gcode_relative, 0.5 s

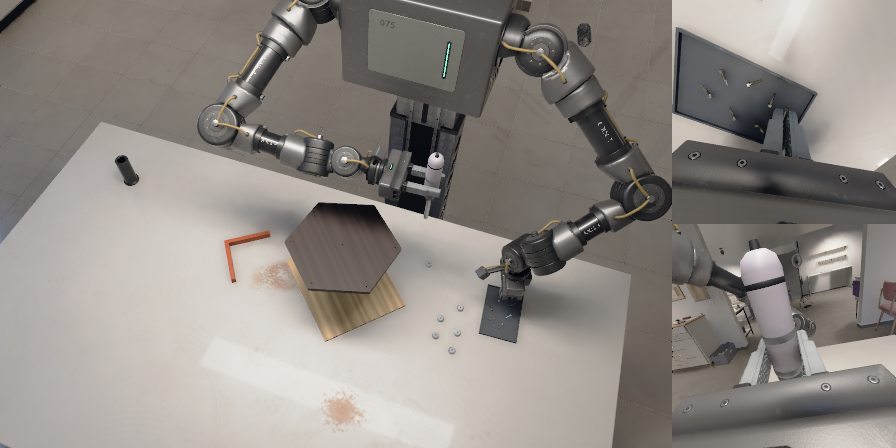R 337 142 384, -9 100 0, 100 9 0, 34. L 328 371 15, 0 1 -100, -95 -31 0, 5. Base. Camera 1138 277 1402, -50 -24 -83, -40 92 -3

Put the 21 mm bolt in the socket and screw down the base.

T1 G91 G1 X0.0 Y0.0 Z0.0 A0.0 B0.0 C0.0 S0.0
T2 G91 G1 X0.0 Y0.0 Z0.0 A0.0 B0.0 C0.0 S4.4
